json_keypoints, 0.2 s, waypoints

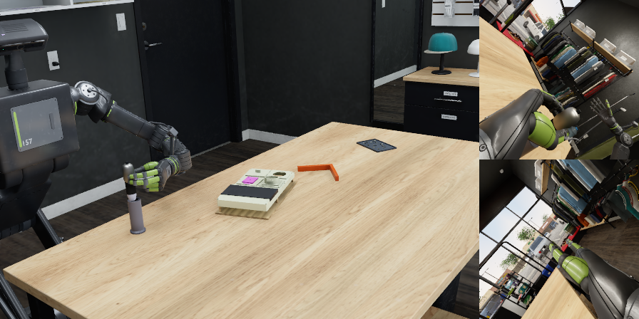R 432 -378 282, 78 62 0, 62 -78 0, 49, tips 69 88 87, 34 146 93, 6 157 97, -23 148 93, -49 124 82. L 464 58 176, -41 -91 1, -91 41 0, 27, tips 15 -25 124, 24 -68 125, 7 -67 125, -11 -42 56, -22 -42 51. Base. Camera 1710 -889 731, -62 72 -32, 77 64 -6
{"right": {"points": [338.0, -453.1, 281.4, 410.1, -351.2, 281.9, 453.3, -405.1, 281.8], "thumb": [68.8, 87.6, 86.8], "index": [34.3, 145.9, 93.4], "middle": [5.6, 157.3, 97.4], "ring": [-22.7, 147.7, 93.1], "little": [-49.0, 123.5, 82.0]}, "left": {"points": [512.9, 168.0, 175.5, 442.7, 67.9, 176.4, 485.7, 48.8, 176.3], "thumb": [14.9, -25.4, 124.1], "index": [23.5, -67.8, 125.3], "middle": [6.6, -67.2, 125.1], "ring": [-10.5, -42.5, 56.0], "little": [-21.7, -41.8, 50.9]}, "base": [0.0, 0.0, 0.000]}

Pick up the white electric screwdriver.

{"right": {"points": [337.4, -451.7, 281.6, 410.3, -350.2, 282.2, 453.2, -404.8, 281.9], "thumb": [68.2, 87.2, 87.4], "index": [33.8, 146.1, 93.8], "middle": [5.5, 156.7, 97.9], "ring": [-22.7, 147.8, 93.0], "little": [-49.6, 123.8, 82.6]}, "left": {"points": [513.8, 169.6, 176.9, 449.7, 66.7, 177.0, 480.2, 53.1, 176.8], "thumb": [19.3, -58.3, 111.3], "index": [21.7, -50.3, 119.4], "middle": [5.1, -51.8, 118.8], "ring": [-9.8, -42.0, 56.4], "little": [-21.2, -41.7, 50.8]}, "base": [0.3, 0.1, 0.000]}
